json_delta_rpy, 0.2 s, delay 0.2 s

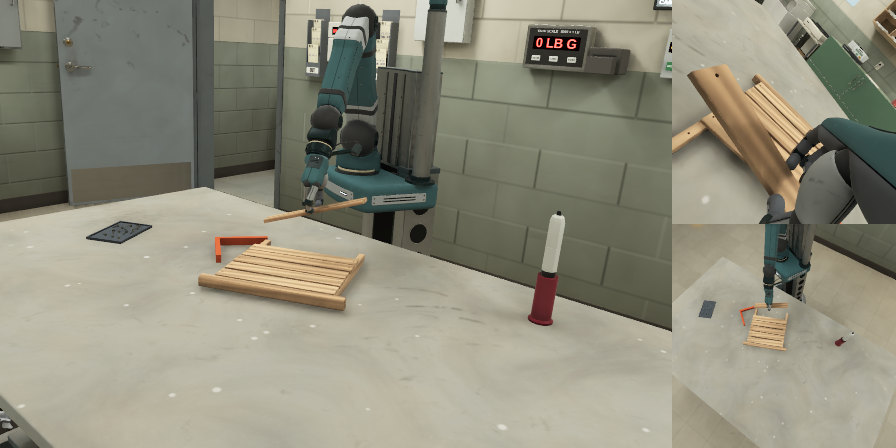R 356 352 109, 1 -1 -100, 65 76 0, 20, tips 17 22 107, 17 70 108, 7 45 63. Base. Camera 905 1599 501, -42 -86 -29, -90 42 6

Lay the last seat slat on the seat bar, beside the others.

{"arm": {"position": {"x": 1.6, "y": -0.8, "z": -20.1}, "rotation": {"roll": 0.0, "pitch": 0.0, "yaw": -0.2}, "grip": 0.05}}
